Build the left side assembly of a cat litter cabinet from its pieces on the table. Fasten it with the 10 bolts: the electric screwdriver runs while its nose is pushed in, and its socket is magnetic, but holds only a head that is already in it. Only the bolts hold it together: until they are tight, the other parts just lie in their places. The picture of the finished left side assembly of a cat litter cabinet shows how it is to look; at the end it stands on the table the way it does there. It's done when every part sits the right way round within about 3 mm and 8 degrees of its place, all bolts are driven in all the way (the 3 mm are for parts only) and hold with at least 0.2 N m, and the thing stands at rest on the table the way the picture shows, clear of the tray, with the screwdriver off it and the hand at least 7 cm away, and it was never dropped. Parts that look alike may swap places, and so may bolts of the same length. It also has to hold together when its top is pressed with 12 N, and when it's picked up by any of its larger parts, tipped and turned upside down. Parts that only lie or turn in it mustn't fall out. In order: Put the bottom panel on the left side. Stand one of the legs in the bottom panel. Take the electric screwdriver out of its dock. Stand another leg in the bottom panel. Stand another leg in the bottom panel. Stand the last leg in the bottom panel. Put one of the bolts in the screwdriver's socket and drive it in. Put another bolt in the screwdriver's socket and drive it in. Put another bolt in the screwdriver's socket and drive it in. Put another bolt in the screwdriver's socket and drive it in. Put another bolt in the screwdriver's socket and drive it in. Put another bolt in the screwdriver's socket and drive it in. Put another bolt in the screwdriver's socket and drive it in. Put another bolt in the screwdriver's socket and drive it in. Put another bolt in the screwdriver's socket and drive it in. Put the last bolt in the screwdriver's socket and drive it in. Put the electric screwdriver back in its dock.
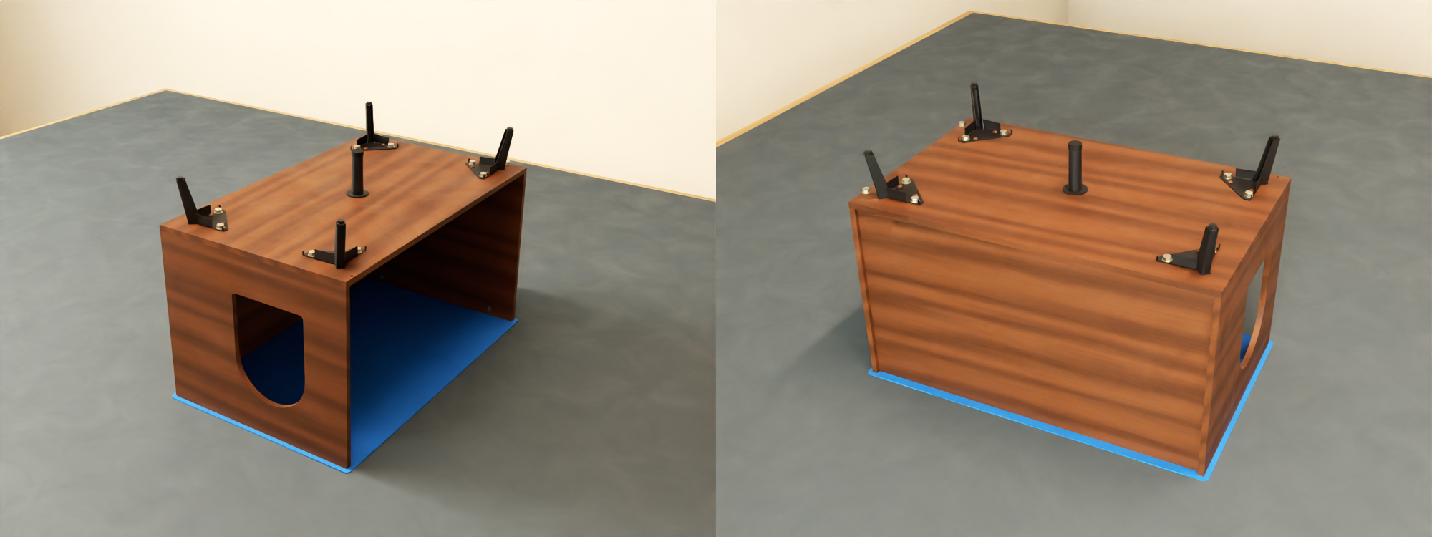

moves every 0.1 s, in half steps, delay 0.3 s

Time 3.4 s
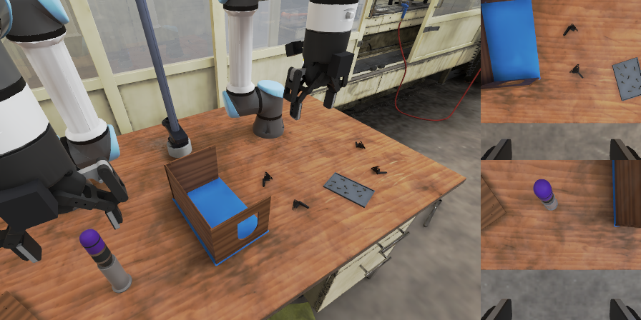C540 R446569296500600500586500551085 L536563368500600500586500550085

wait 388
R498500499500500500460 L500502500500500500460
R488508497500500500460 L503512502502496501460
R474516494500500500460 L509526505502492504460
R454528487 L514546508503486506463
R438538483 L516562512505482507500
R426546480500498500466 L522578513507478508500
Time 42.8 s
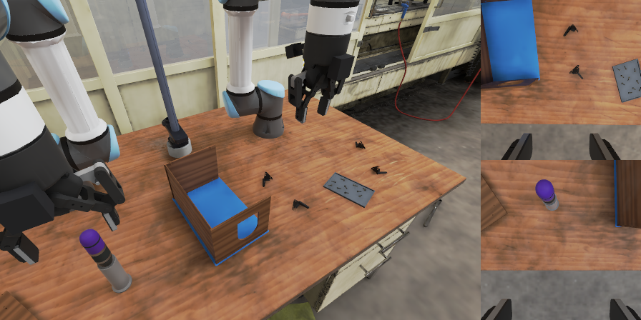C540 R443571295500600500586500551085 L537566368499600501585500553045

R418552478 L526586515508474510500
R414556477 L527592518509474512500
R414556477 L525592517507474511500
R414554477 L526594515508474510500
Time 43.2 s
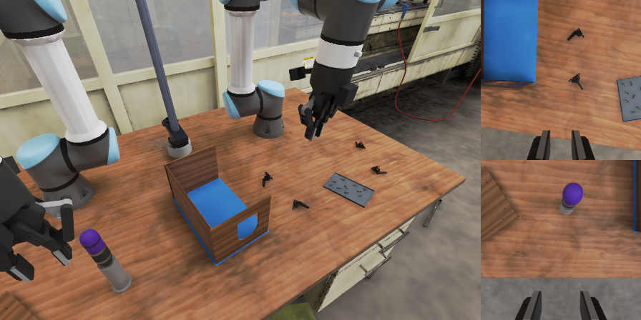C540 R427581291501600500586499551036 L542582371492599506575502566020

R415554476499498502500 L523594516508474510500
R413556475 L520594517507476511500
R413558475 L521596515506476510500
R415558476 L520594514507476508500
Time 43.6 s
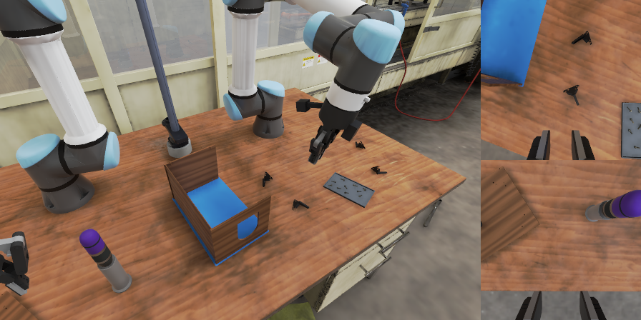C540 R408593286501600500585499552036 L547603375482598510560503580020

R416560477 L515594514507476508500
R415564478499498502500 L514596515507476508500
R417562479 L513594514507480508500
R417564479 L507584511505484507500
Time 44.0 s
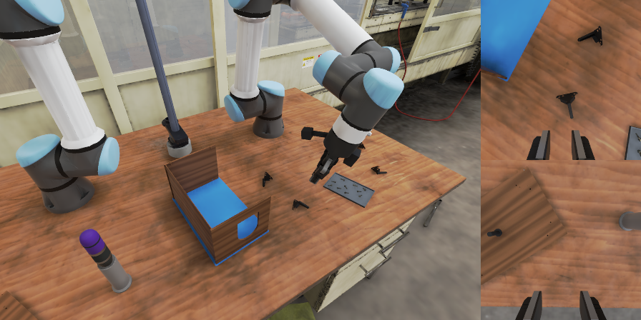C540 R389606281501600501585499552036 L551624378472595511544502590020

R420566479 L501570510502486504500
R424568479 L498550508502490501500
R429570479497498501500 L497534505
R437570482 L498518503500498500500
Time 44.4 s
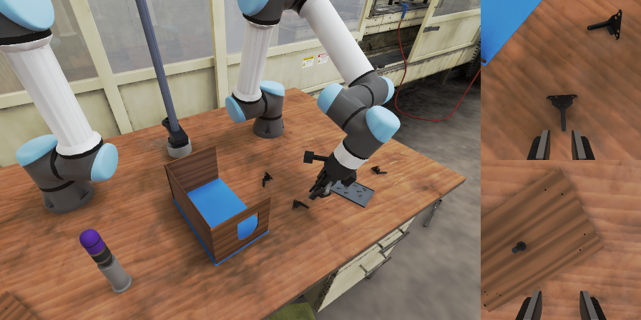C540 R371620277501600501585499553036 L553642380465593511532500595020

R450566487
R468550491
R484538495
R495520497
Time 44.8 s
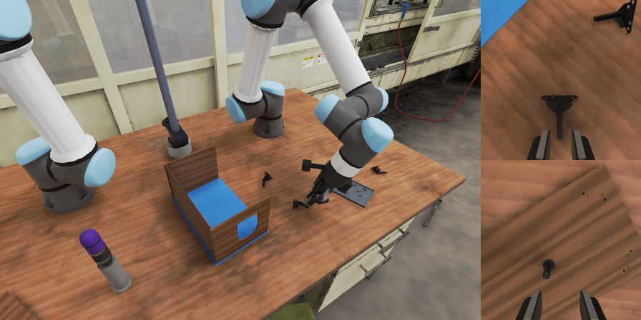C540 R358635273501600500584499554036 L552647381465593511529500596020

hold
R500500500
hold
hold
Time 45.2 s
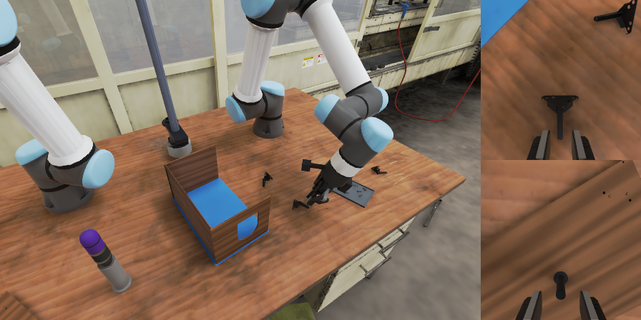C540 R355640273500600500584500554036 L552647381465593511529500596020

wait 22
R500506500 L498506499
R501516498 L496516500
R503528499502500501500 L492522502
R503534499 L492522502
R500534500 L492518502
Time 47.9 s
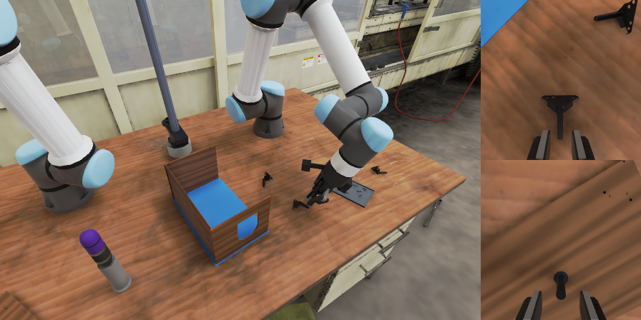C540 R355641272500600499584500554036 L552648381465593511529500596020

R500530500 L495514501
R500522500 L497510501500498500500
L497508501
L497506501
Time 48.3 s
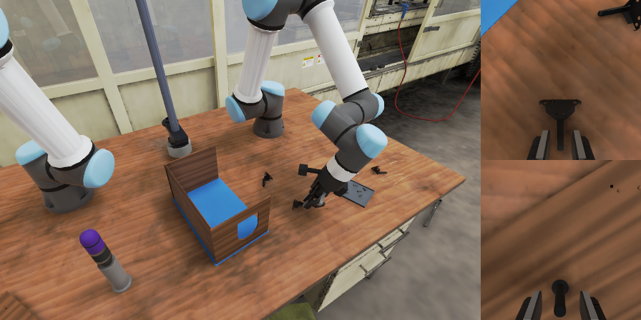C540 R356648272500600500584500554036 L550652382465593511529500596020

hold
hold
R500500500500500500464
hold
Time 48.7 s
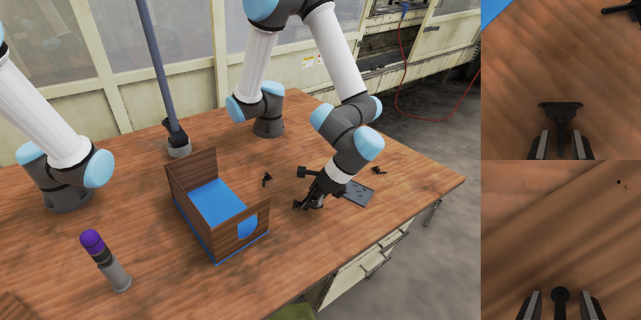C540 R356650272500600500584500554036 L550654382464593511529500596020

hold
hold
hold
L500500500500500500479
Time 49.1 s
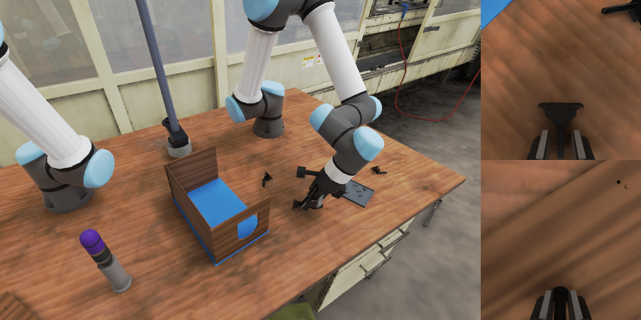C540 R356650272500600500584500554009 L550654382465593511529500596020

hold
hold
hold
hold
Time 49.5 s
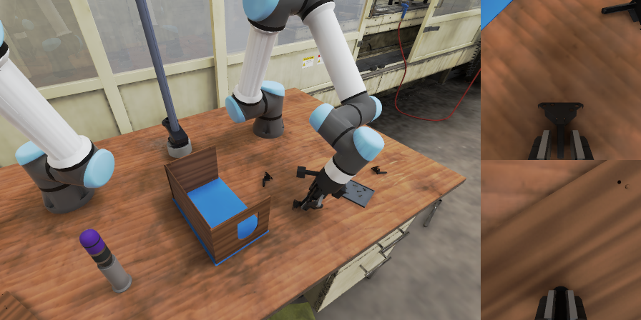C540 R356650272500600500584500554009 L550654382465593511529500596005

hold
R500494500
R501482498
R501472498 L500494500
R500468500 L500484500
R499476502 L500476500
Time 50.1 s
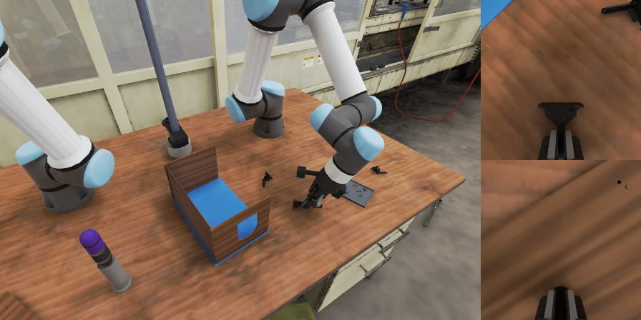C540 R356649272500600500584500554009 L550654382465593511529500596005

L500474500
L500482500
L500492500
L500498500
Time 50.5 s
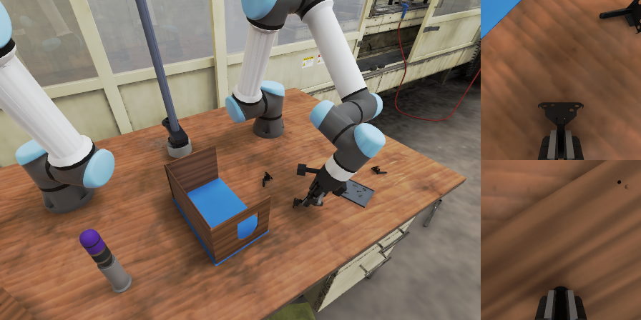C540 R356644273500600500584500554009 L550650382465593510529500596005

hold
hold
hold
hold
hold
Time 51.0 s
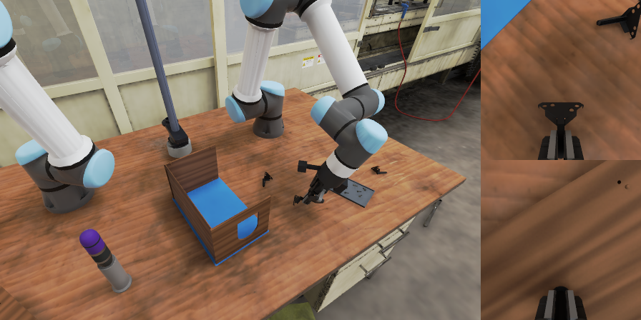C540 R356644272500600500584500554009 L550648382465593511529500596005

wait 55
R500496500
R500480500
R503462502500502500500
R511442509500506500500
R520426517500510500500
R530412524500514500500
R536408533500518500500
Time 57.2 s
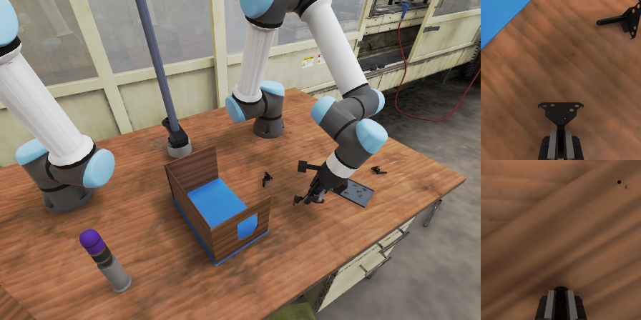C540 R357637273500600500585500552009 L550648382464593511529500596005

R544410540501522498500
R547414542503524499500
R551416544503524499500
R556420547503526499500
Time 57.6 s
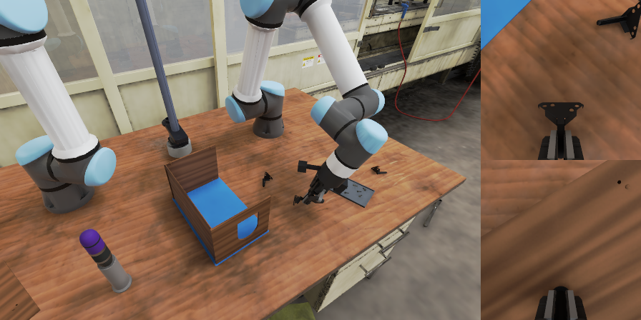C540 R365618280500600499592500540009 L550648382464593511529500596005

R560424549501528498500
R560428551501528498500
R564430553503530499500
R566434557503530499500
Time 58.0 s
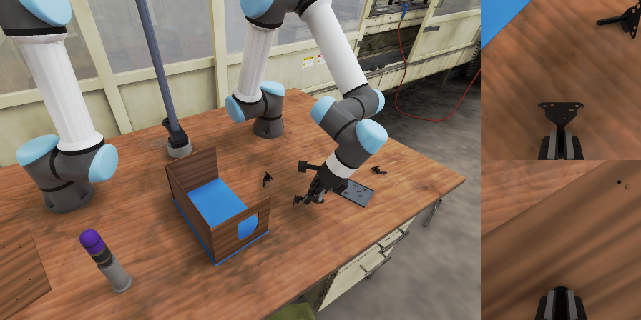C540 R376600290500600499598500521009 L550648382465593511529500596005

R568438558503532499500
R570442559501534498500
R571448557501534498500
R573452561501534498500
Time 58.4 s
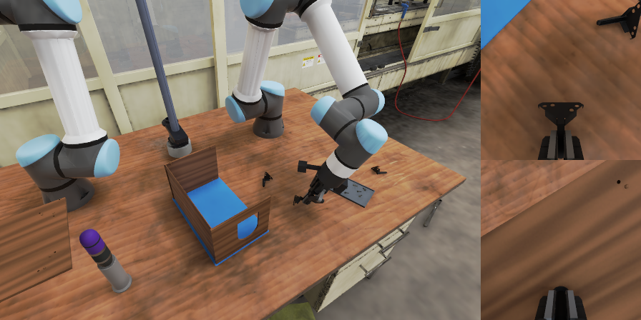C540 R391586302500600500600500498009 L550648382465593511529500596005

R576458565503536499500
R576464568503536499500
R578470569501536498500
R581476568501538498500
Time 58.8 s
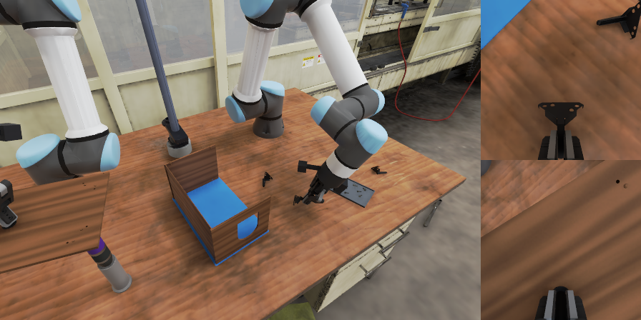C540 R407575315500600500596500472009 L550648382465593511529500596005

R581482568501538498500
R579488567503538499500
R579494567501538498500
R577502566501536498500
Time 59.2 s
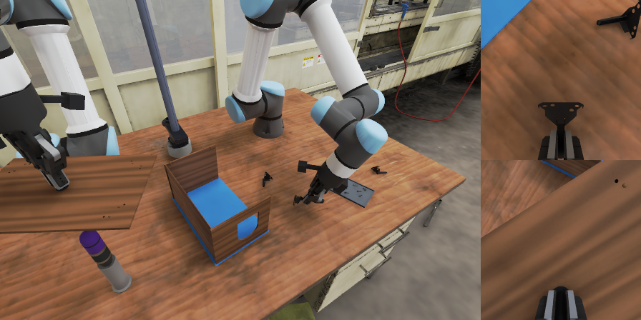C540 R424570330500600499584500446009 L550648382465593511529500596005

R581510568502538497500
R581518568502538497500
R579526567501538498500
R577532566501536498500
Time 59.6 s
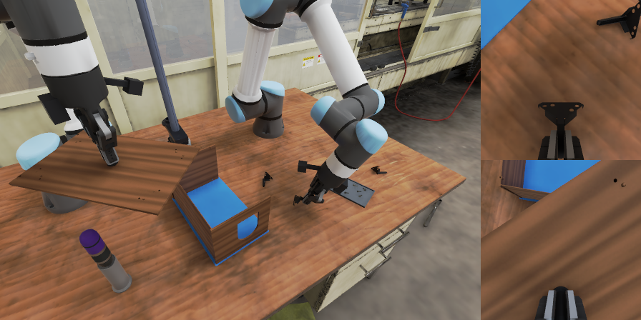C540 R441570344500600500565500424009 L550648382465593511529500596005

R574542564501534498500
R572550563501534498500
R571560560501534498500
R567568555501530498500
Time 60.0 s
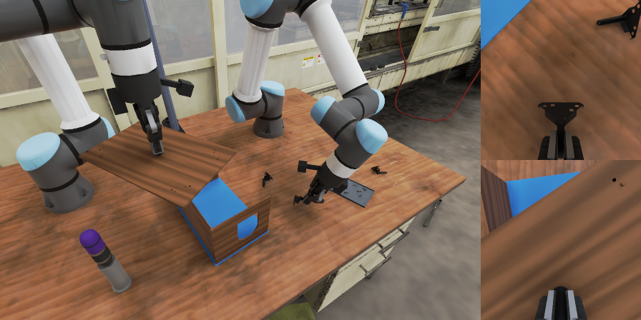C540 R457577358500600500542500409009 L550648382465593511529500596005

R560578549501528498500
R550582541501524498500
R537578531501518498500
R525568521501510498500
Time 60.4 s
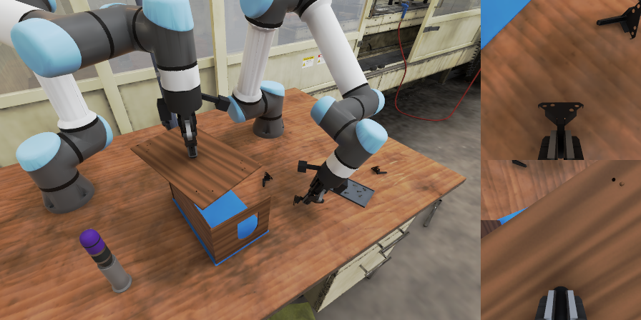C540 R472591370500600500519500402009 L550648382465593511529500596005

R512554512501506498500
R505540503
R502530501
R500524500
